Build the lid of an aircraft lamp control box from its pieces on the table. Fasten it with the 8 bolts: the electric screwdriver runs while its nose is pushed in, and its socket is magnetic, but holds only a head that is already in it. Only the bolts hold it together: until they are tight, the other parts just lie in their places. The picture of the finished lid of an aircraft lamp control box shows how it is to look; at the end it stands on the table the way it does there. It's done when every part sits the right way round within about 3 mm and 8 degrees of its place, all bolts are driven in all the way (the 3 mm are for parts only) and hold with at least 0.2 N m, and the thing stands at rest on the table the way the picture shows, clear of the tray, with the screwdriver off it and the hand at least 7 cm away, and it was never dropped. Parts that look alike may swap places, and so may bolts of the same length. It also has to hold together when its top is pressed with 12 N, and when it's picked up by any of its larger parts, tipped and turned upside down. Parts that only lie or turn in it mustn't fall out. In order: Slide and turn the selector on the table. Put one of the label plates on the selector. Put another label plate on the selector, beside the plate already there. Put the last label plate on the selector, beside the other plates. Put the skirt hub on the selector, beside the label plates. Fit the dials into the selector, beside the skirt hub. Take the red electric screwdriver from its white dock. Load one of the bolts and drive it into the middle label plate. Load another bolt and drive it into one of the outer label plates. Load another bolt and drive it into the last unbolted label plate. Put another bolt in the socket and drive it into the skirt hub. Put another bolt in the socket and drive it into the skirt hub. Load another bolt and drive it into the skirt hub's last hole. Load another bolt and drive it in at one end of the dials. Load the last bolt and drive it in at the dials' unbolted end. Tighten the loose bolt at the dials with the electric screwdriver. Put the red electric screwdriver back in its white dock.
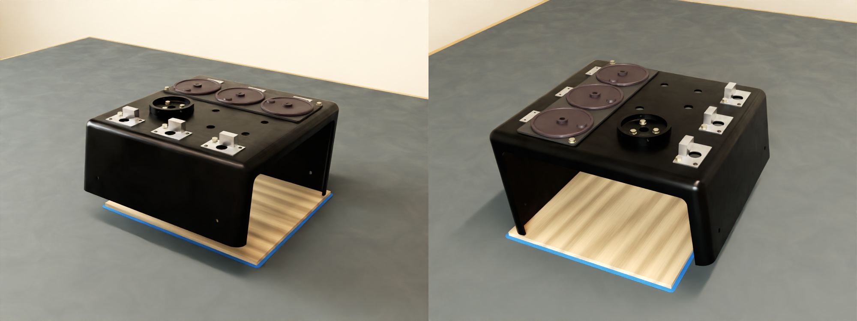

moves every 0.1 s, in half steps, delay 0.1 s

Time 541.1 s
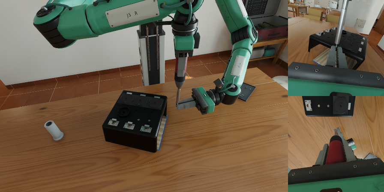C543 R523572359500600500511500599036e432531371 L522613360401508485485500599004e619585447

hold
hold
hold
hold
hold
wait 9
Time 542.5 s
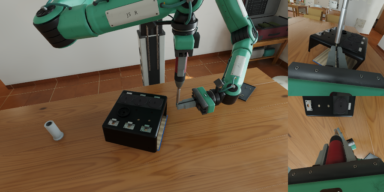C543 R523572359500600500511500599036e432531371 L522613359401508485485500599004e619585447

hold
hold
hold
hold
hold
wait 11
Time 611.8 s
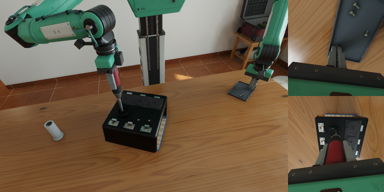C543 R465583363500600499511501599036e382542402 L639651421500600500426500567002e668533483

hold
hold
R498508504
hold
hold
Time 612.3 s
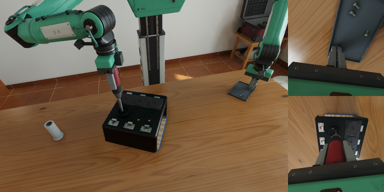C543 R465583363500600499510501599036e382542402 L639651421500600500426500567002e668533483

hold
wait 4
Re506516502
hold
hold
hold
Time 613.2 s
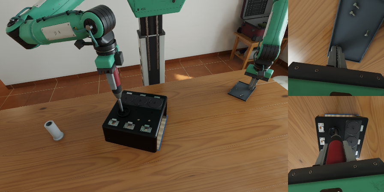C543 R465583363500600499511501599036e382543402 L639651421500600500426500567002e668533483

hold
hold
hold
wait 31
R498506502 L498496500
R496502502 L498490500
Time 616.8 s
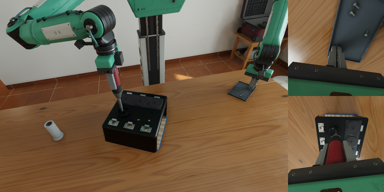C543 R465583363500600499511501599036e382543402 L639651421500600500426500567002e668533483

R496492504 L492476498498502502500
R496480506 L480460494498504506500
R504468506 L454456480496508514500
R518452504e520486472 L426464465496512526500
R542454500e532474456 L404474455494514534500
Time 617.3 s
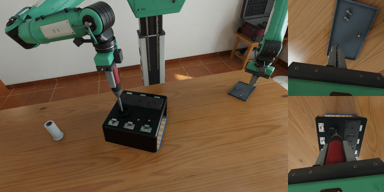C543 R465580363500600500511500599036e382542402 L635644419495600498428498569002e669530484

R568470499e547464442 L398476449492516536500
R584482497e563472439 L398476447490516536500
R588486497e571486443 L400478449488516536500
R588486497e573480445 L398476449488516536500
R586488497 L396472451488514534500
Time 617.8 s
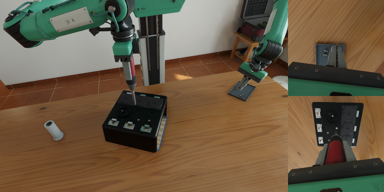C543 R483573362500600500511500599036e395536388 L610638406464593494441483579002e667536477

R586488497e578492453 L394470451486514534500
R586490499e580492459 L396472455484514534500
R588488499e578474459 L396472453484512534500
R588488501e580470465 L396472449484512534500
R580490501 L398476451484512534500
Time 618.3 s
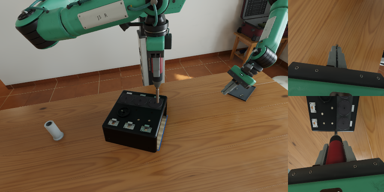C543 R506571361500600500511500599036e416532376 L583631392437577490458478588002e662546469

R570490499 L402472451482510534500
R552494500 L404472451480510534500
R534492500 L402470449480508534500
R516494500 L400470447480508534500
L400472447480508534500
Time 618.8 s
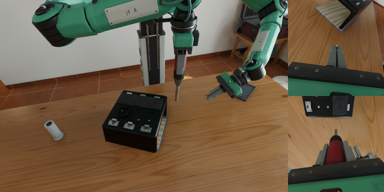C543 R523570360500600500511500599036e431530371 L558624379416552486474482595002e650562460

R498496502 L402472449480506532500
L404468451480504532500
L408466453480502532500
L416468457480502530500e418552467
L432476467484502524500
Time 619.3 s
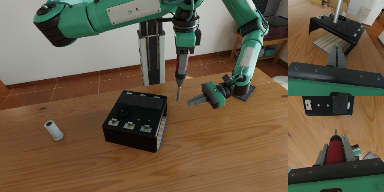C543 R524570360500600500511500599036e432530371 L533617365404522485483494598002e630580452

L452484480488500516500
L474490490494500508500
hold
hold
L500498502
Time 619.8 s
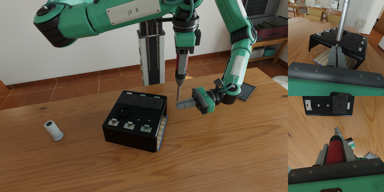C543 R523570360500600500511500599036e432530371 L522613360402508484484500599002e619586448

hold
L498498502
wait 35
R498498502
R498502502
R498506502
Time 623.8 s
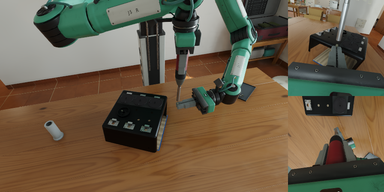C543 R523570360500600500511500599036e432530371 L522613360402508484484500599002e619586448

R498508502
R498508502
R500506502
R500504504
R500502504
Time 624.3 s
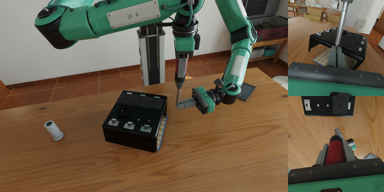C543 R523573360500600500511500599036e432532372 L522613360402508484484500599002e619586448

R498504502
R498506502
R498508502
R500508504 L498492502498500502500
R500508502
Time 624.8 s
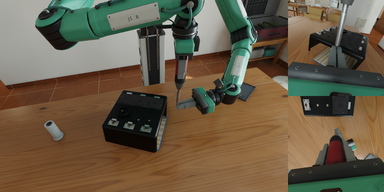C543 R523575360500600500511500599036e432533372 L522614360402509484484500599002e619586448

hold
R498504502
hold
hold
L500494502
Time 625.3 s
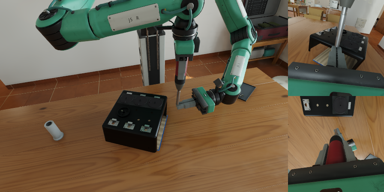C543 R523575360500600500510500599036e432533372 L522614360402509484484501599002e619586448

R500498504
R500494504
hold
hold
hold
hold
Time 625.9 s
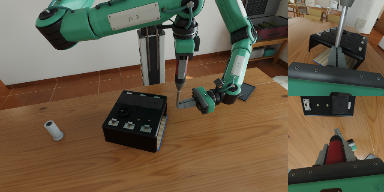C543 R523575360500600500511500599036e432533372 L522613360402508484484501599002e619586448

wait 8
R498496502
L498498502500500500515
R498496502 L498498502500500500506
R498494502
R498490502
R498486502
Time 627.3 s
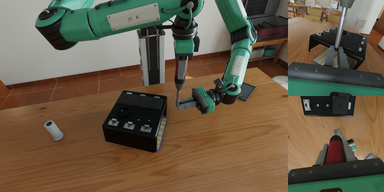C543 R523575360500600500511500599036e432533372 L522613360402508484484501599010e619586448

R500480502
R500476502
hold
hold
hold
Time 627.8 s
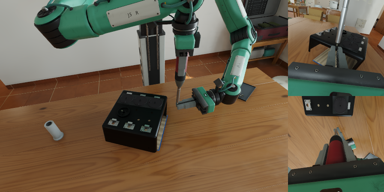C543 R523572360500600500511500599036e432531372 L522613360402508484484501599005e619586448

hold
hold
hold
hold
hold
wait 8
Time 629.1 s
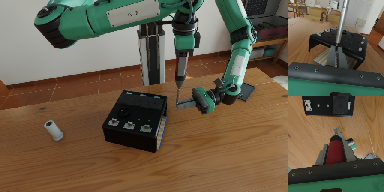C543 R523572360500600500511500599036e432531372 L522613360402508484484501599005e619586448

hold
hold
hold
hold
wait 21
R500494502 L504498502
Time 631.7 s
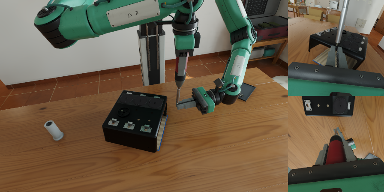C543 R523572360500600500511500599036e432531372 L522613360402508484484501599005e619586448

R498490502 L510498504
R488488504 L522498508502500500506
R468490504e470492504 L540498512508498498500
R446494501 L552502518522496494500
R430498501 L556508529540494488500
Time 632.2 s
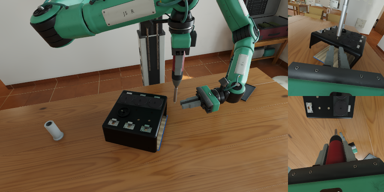C543 R519571360500600500511500599036e429530372 L529613361402510484483497599011e622585450

R418500499 L554514537554492485500
R414498497 L554516539560488483500
R412496497 L554516538562484483500
R414498499 L554518540560482483500
R414500499500500498500 L554518543558480483500
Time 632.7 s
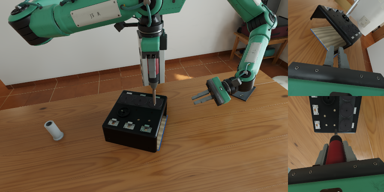C543 R498571359500600500511500599036e410530378 L543618370406531484470453583011e639572454

R416498499e426488537 L554520543558476483500
R416496497 L554520541558474483500
R416498497 L556520541556472483500e540436498
R420502499 L558518541554470483500
R426504499 L556520541552466482500
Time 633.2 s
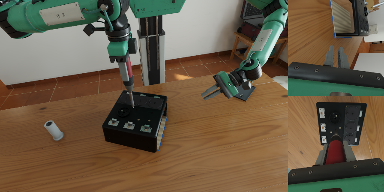C543 R476572358501600500511500599036e390527389 L557623380417553486446427541011e653556456

R442508499 L554520541552464482500
R470514500 L556518539550462480500
R490516500 L558516537548460480500
R500510502 L556516537544458480500
R500502502 L556516539544456480500
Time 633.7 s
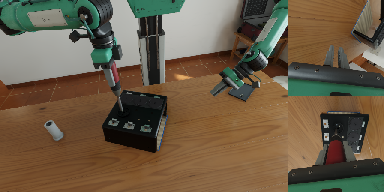C543 R466576357501600500510500599036e381527396 L572628390432572488429431486011e661542457

R500498504 L554514541542454480500
L556514541540454480500
L558514541536452478500
L560516541534448478500
L560516541532446478500
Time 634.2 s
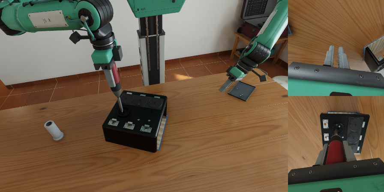C543 R466576358501600500511500599036e381527396 L587633400451587491436458436011e665533461

R500496502 L558518541530446478500
L558516541528444476500
L558516541524444476500
L558516539522444476500e506490514
L558516539520442476500
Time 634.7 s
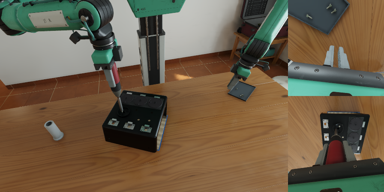C543 R466576358501600500511500599036e381527396 L602638410473596495471487405011e667529467

L558514539516442474500
L556514541512442474500
L552512536508446476500
L542508530506456482500
L530504522504470486500
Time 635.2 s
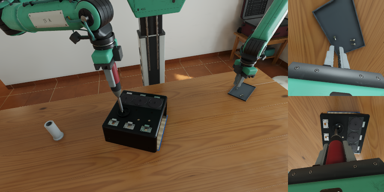C543 R467576358501600500511500599036e381527396 L617642419496600499520500402011e669528473

L516500512502482492500
hold
hold
hold
hold
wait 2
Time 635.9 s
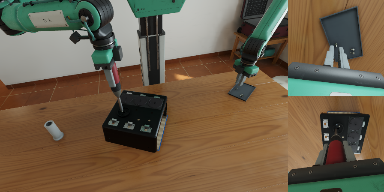C543 R467576358501600500511500599036e381527396 L620642421500600500531500405011e669528474

hold
hold
hold
hold
hold
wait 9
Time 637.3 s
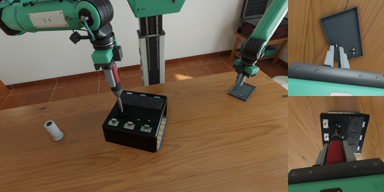C543 R467576358501600500511500599036e381527396 L620642421500600500530500405011e669528474

hold
hold
hold
hold
hold
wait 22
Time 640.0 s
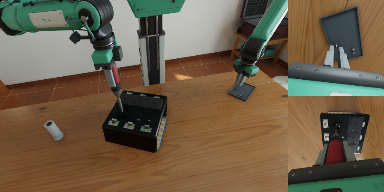C543 R467576358501600500511500599036e381527396 L620642421500600500530500405011e669528474

hold
hold
hold
hold
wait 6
L500498502500500500495
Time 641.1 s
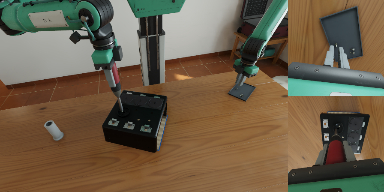C543 R467576358501600500511500599036e381527396 L620642421500600500530500405011e669528474

L500502502500498500500
L500506504500496500500
L498512504500492500500
L500518502500488498500
L500522500498488498500
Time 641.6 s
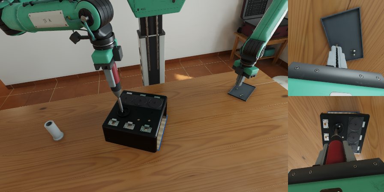C543 R467576358501600500511500599036e381527396 L620644421500600501534501406003e669529474

L498522500498492500500
L498518502500496500500e496508486
L500512502500498500500
L500506502
L500504504
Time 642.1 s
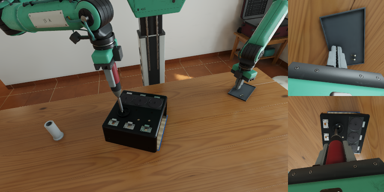C543 R467576358501600500511500599036e381527396 L620649421501600500540500408003e668532471

hold
hold
hold
L502500504
L506500504
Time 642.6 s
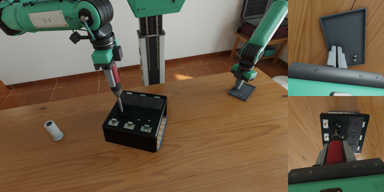C543 R466576358501600500511500599036e381527396 L620649421501600500540500408003e668532471

L508500504
L508500504
L508500506
hold
L502500502500500500506
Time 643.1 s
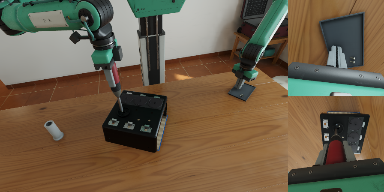C543 R466576358501600500511500599036e381527396 L622649422501600500540500408003e668531473

L500498502
L498492502500500500504
L494484500500496500500
L486476494500490500500
L484476492500486500500
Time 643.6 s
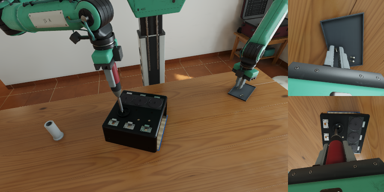C543 R467576358501600500511500599036e381527396 L621647422501600500541500409011e668531473

L486482492500486500500
L490490496
hold
hold
hold
hold
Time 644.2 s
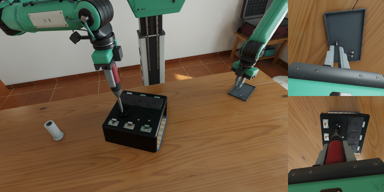C543 R467576358501600500511500599036e381527396 L619644420500600501548500412011e668530473

hold
hold
hold
hold
hold
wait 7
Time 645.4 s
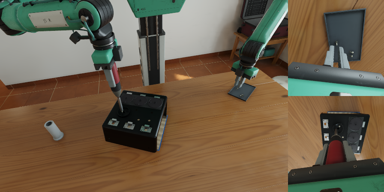C543 R467576358501600500511500599036e381527396 L619644420500600501548500412011e668530473

hold
hold
hold
hold
hold
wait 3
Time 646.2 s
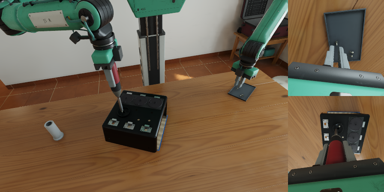C543 R467576358501600500511500599036e381527396 L619644420500600501548500412011e668530473

hold
L498498502
hold
hold
hold
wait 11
